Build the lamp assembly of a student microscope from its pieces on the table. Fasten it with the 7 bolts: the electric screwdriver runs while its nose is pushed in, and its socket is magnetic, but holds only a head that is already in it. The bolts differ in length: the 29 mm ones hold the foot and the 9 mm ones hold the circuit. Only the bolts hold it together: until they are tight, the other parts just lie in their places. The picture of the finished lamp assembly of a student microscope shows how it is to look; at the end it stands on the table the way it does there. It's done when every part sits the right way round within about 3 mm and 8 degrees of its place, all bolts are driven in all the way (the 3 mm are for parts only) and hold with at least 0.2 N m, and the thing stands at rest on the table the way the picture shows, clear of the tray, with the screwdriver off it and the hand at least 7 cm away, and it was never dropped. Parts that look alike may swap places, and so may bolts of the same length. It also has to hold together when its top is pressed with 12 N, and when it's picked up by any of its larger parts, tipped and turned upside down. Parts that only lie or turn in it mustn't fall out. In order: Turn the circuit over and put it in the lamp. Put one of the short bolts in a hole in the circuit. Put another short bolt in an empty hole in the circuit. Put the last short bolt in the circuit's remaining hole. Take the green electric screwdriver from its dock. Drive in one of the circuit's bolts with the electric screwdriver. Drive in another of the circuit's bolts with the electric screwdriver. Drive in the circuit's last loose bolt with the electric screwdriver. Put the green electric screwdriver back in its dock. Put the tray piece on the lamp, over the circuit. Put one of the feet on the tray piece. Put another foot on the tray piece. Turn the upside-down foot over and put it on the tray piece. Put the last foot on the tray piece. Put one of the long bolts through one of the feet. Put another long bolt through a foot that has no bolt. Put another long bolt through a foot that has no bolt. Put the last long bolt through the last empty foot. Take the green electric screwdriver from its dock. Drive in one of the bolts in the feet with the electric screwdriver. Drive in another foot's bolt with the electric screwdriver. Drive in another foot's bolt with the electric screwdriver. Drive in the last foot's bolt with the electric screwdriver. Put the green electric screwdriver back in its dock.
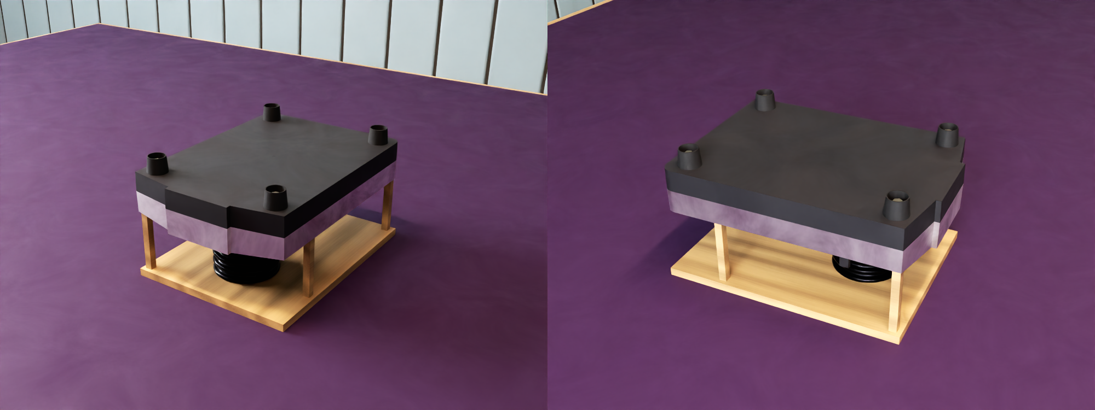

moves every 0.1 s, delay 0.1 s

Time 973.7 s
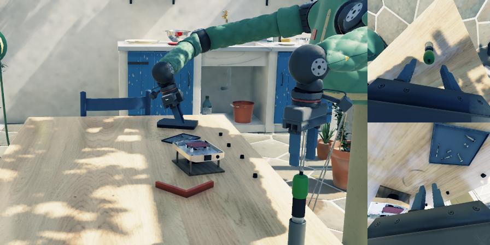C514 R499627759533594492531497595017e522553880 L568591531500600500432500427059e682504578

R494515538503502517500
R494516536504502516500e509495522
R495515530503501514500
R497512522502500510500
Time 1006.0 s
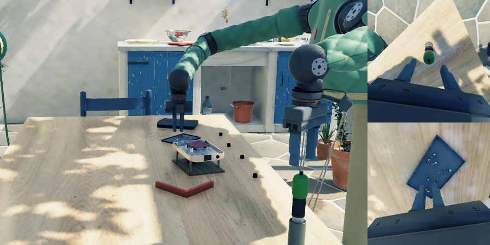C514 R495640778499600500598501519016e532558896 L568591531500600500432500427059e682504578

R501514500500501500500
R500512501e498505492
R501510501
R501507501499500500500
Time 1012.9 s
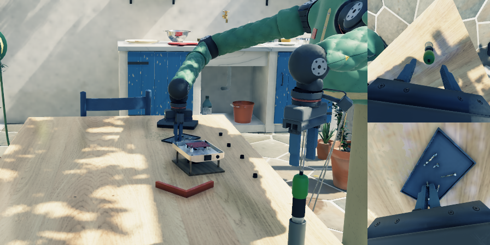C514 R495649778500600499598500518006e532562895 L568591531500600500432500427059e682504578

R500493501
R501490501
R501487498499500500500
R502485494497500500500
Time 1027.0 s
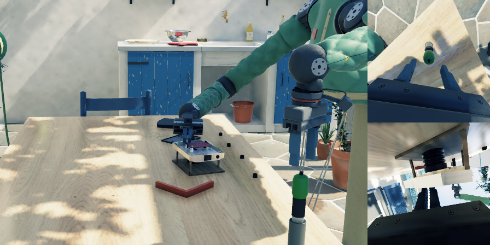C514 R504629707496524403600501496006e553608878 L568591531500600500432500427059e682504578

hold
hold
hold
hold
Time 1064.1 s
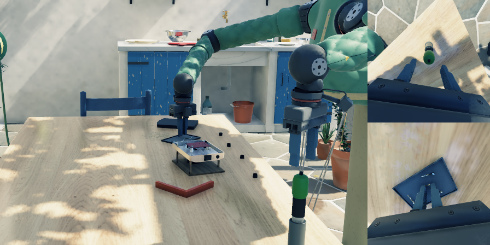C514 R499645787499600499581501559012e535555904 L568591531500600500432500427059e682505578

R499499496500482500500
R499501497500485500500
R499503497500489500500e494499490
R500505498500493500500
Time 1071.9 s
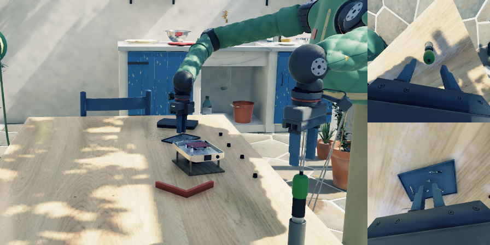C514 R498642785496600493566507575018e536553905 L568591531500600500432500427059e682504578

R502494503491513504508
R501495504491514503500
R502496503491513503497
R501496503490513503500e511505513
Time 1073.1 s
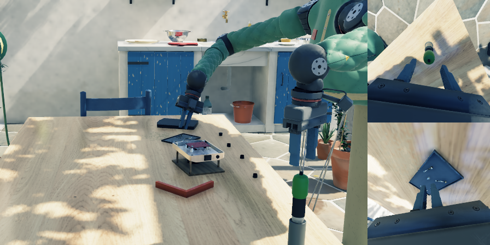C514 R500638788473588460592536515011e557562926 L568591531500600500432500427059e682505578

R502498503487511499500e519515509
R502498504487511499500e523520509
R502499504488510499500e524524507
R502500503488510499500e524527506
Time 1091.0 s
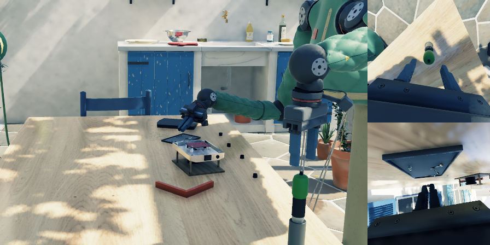C514 R498638781448550431583512446006e625639893 L568591531500600500432500427059e682505577

R507488483513491509500
R507488483513491509500
R507489483512491509500
R507491484512491508500
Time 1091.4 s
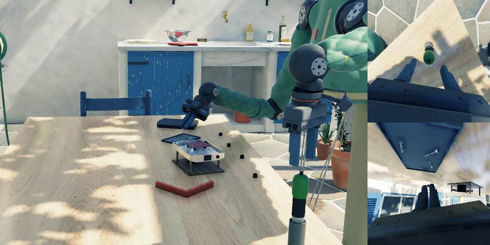C514 R500633774450557435587532462006e616637893 L568591531500600500432500427059e682505577

R508491484512490508500
R508491484513490508500
R507492484512490507500e470492495
R507493484512489507500
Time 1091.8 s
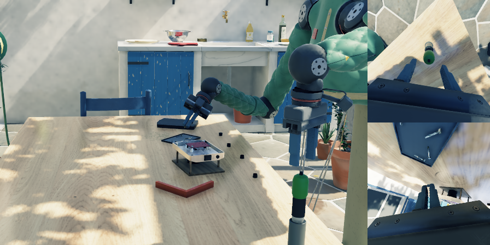C514 R503630766452564440586548482006e606635892 L568591531500600500432500427059e682505577

R507494484512489507500
R508493484512489507500
R508493484511489507500
R507494484511489506500
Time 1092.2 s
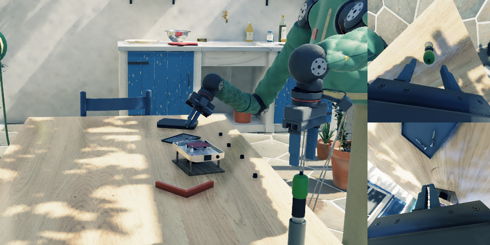C514 R506628758455570445581558507006e594631890 L568591531500600500432500427059e682505577

R507495484512488506500
R507495484512488506500e469489487
R507495484511488506500
R507495484511488506500
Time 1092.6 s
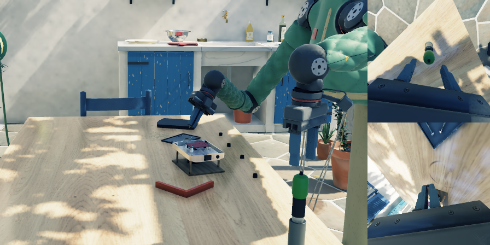C514 R508626750457576450572562532006e582627886 L568591531500600500432500427059e682505577

R508495483511487505500
R507496483511487505500
R507496483511487505500
R507497484510487504500
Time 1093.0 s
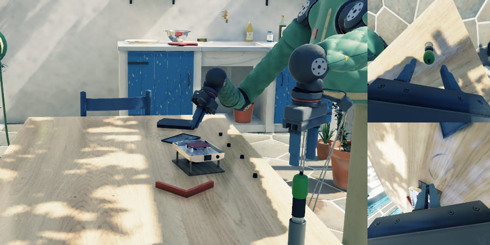C514 R511625742460580456558559555006e571623880 L568591531500600500432500427059e682505577

R508497484510487504500e472487480
R507496485511486504500
R507496484511486504500
R507497484510486503500
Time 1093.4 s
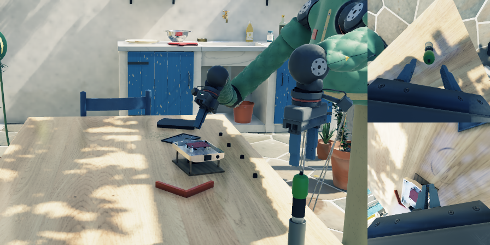C514 R513624734464585462541551575006e560618873 L568591531500600500432500427059e682505578

R507498484510486503500
R508497484510486503500
R508498484510486503500e478485476
R507499484510485502500e473477478
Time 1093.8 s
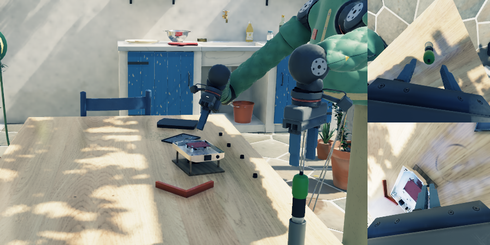C514 R516624727467589468522540589006e550613865 L568591531500600500432500427059e682505578

R507499484509485502500
R507500485509485502500e480483476
R508501485509485502500
R508500484509485501500
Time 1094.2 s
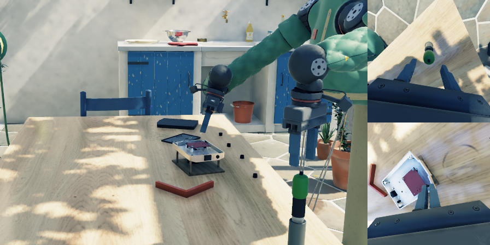C514 R519624719471592475499526597006e540604857 L568591531500600500432500427059e682505578

R508501483509485501500
R508502483509485501500
R507503484508485500500
R507504485508485500500
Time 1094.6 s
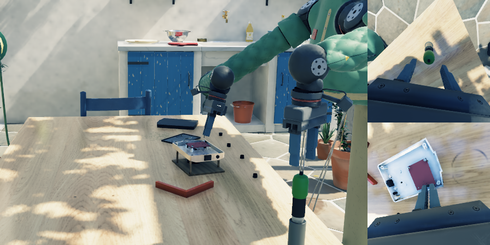C514 R521626711475595482476512596006e534598846 L568591531500600500432500427059e682505578

R507503486508486500500e490486474
R506503487507487500500
R504501491504491500500
R504501496503495500500
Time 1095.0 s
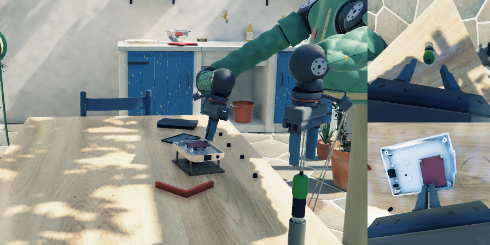C514 R524628704479597488457502590006e530593837 L568591531500600500432500427059e682504578

R502499498
R501498500500499500500
hold
hold
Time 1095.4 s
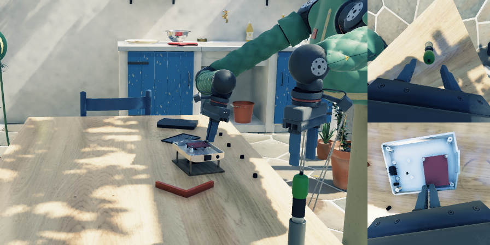C514 R524628704479597489454500589006e529592835 L568591531500600500432500427059e682504578

hold
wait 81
R501499501500501501500
R501501501499503501500
R501502501497505502500
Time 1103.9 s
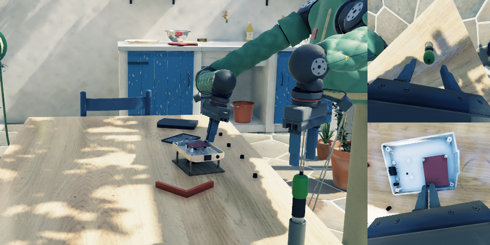C514 R524628703478597489455500589006e529592835 L568591531500600500432500427059e682504578

R501503501496506502500
R501504501497505501500
R501503501499503501500
R501501501
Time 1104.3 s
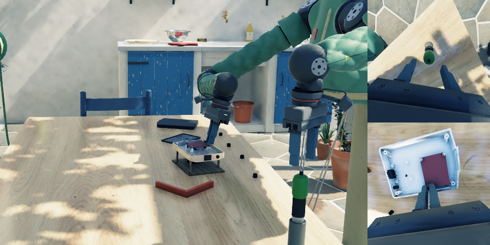C514 R524631704476596487462503592006e531595836 L568591531500600500432500427059e682504578

R501500501500501500500
R501500501
hold
hold
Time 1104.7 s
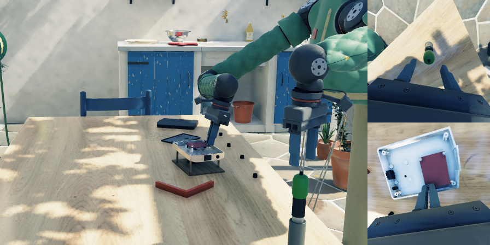C514 R524631703475596487463503593006e532596836 L568591531500600500432500427059e682504578

hold
hold
hold
hold
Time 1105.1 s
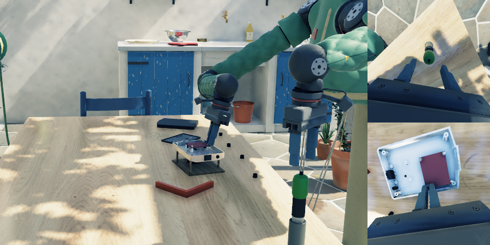C514 R524631703475596487463503593006e532596836 L568591531500600500432500427059e682504578

hold
hold
hold
hold
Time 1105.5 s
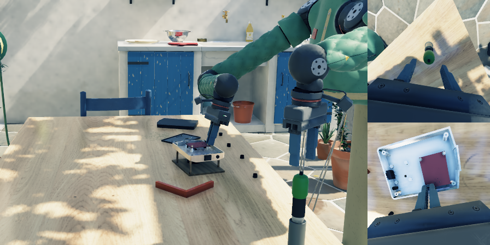C514 R524631703475596487463503593006e532596836 L568591531500600500432500427059e682504578

hold
hold
hold
hold
hold
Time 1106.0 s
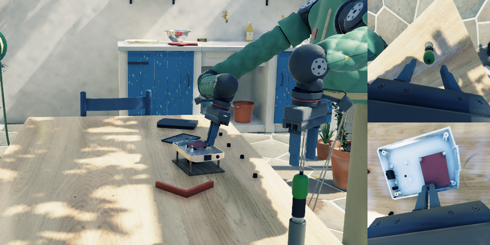C514 R524631703475596487463503593006e532596836 L568591531500600500432500427059e682504578

R501498501500500500515
R501498501500500500507
hold
hold
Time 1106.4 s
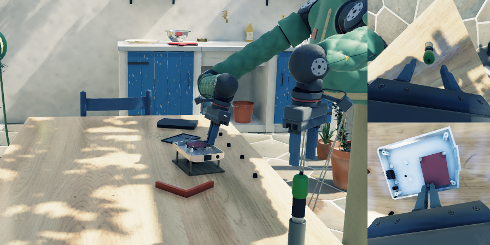C514 R524631703475596487463503593018e532596836 L568591531500600500432500427059e682504578

hold
hold
hold
hold
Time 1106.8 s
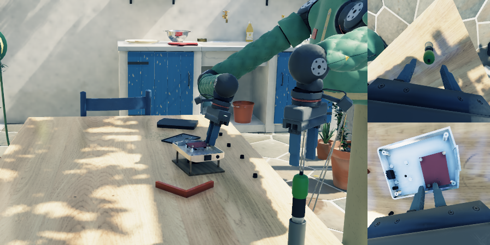C514 R524631703475596487463503593013e532596836 L568591531500600500432500427059e682504578

hold
hold
R501496501
R501491502
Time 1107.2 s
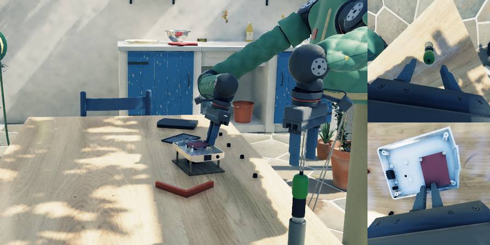C514 R524631703475596487463503593013e532596836 L568591531500600500432500427059e682504578

R501487502
R502484502
R503483502e495492494
R503485502
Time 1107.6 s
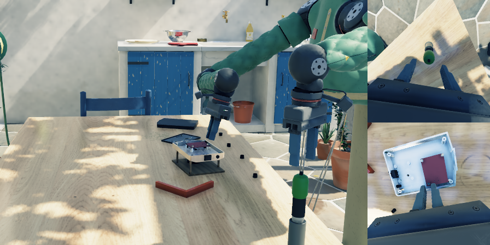C514 R525625704475596487463503593013e531594836 L568591531500600500432500427059e682504578

R502489501
R501493500
hold
hold
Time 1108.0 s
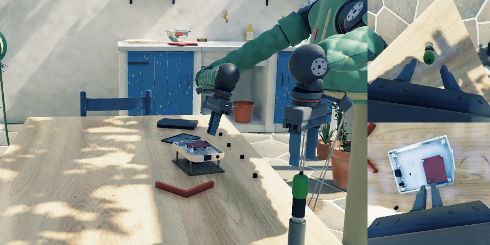C514 R525622704475596487463503593013e529592835 L568591531500600500432500427059e682504578

R501498502
hold
hold
hold
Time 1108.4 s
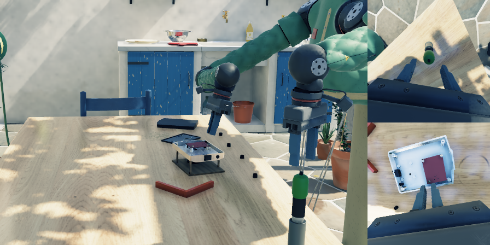C514 R525622704475596487463503593013e529592835 L568591531500600500432500427059e682504578

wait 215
L501499501
L501502501
L500507501
L500514501
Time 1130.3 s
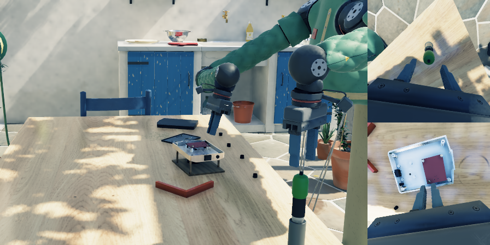C514 R525622704475596487463503593013e529592835 L568592531500600500432500427059e682504578

L500520502
L501524502
L501526501
L501524501
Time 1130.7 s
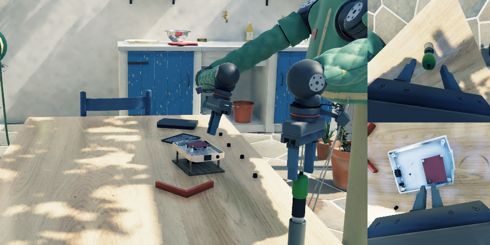C514 R525622704475596487463503593013e529592835 L567601531501600500432500427059e680507577

L501520502
L501515502
L502509502
L502504501
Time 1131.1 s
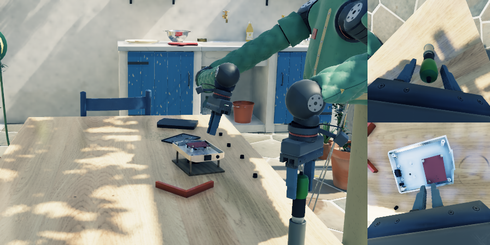C514 R525622704475596487463503593013e529592835 L567611531500600500432500427059e678511576

L501501501
hold
L501498501500500500460
L501498501500500500460
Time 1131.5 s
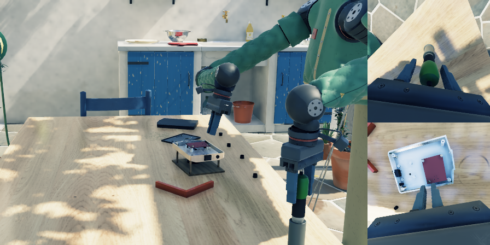C514 R525622704475596487463503593013e529592835 L568613531500600500432500427059e678511576

L501498501500500500460
L501498501499500500460
hold
L501498501500500500500
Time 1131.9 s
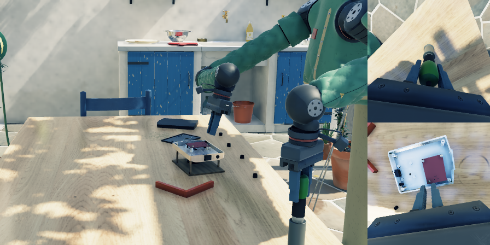C514 R525622704475596487463503593013e529592835 L568613531500600500432500427037e678511576

hold
hold
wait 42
L501497501
R499499506 L501495501
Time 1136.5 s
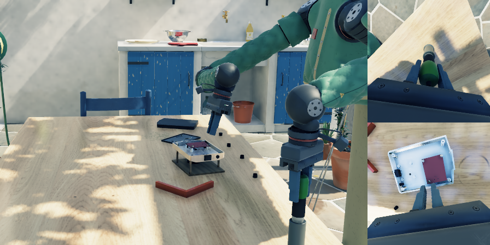C514 R525622704475596487463503593013e529592835 L568613531500600500432500427037e678511576

R496498512500501500500 L501492501
R492497522500503499500 L501484502
R488497532500503498500 L501476502
R485498540500504498500e501497533 L501467502
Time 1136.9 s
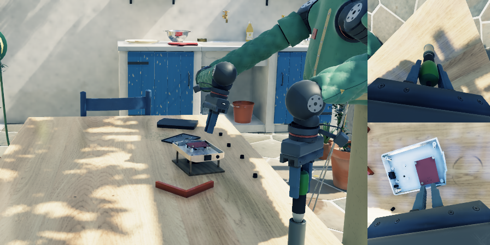C514 R522621711476596488466503594013e529592840 L568609531501600500432500427037e678510576

R483498544500505498540 L501462502
R482498545500505497540 L500459502
R483499545500505497540 L499458503
R482499545500505498540e505494537 L497463509
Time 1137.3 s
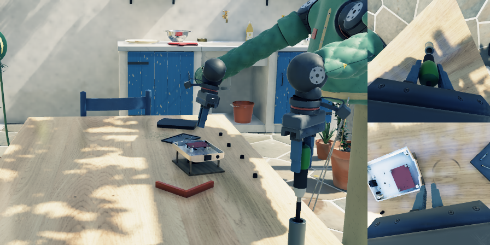C514 R515621730479597489472505596013e532591858 L567593531501600500432500427037e681505577

R482499545501504497540 L494471518
R482499545501505497540 L490481529
R482501546500505497530 L486487538
R483502544500505498500 L485492543
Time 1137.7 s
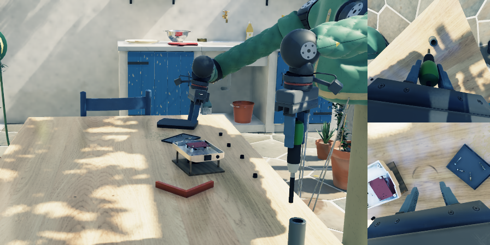C514 R508621750482598491480505598053e536588876 L564583541501600499432500427037e683502578

R483502544501505498500e510491532 L484494546
R483503543501505497500 L484495545
R481503544500505497500 L483496546
R482504545500505498500 L482497548
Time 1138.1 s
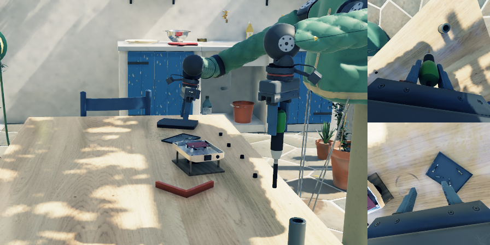C514 R500623769486599493488506599062e542585892 L557582561501600499432500427037e682504577

R483503545501505498500 L483498547
R482503546501505498500e511489526 L483498548
R483504544501504498500 L484499547
R483503543501505498500 L484499546
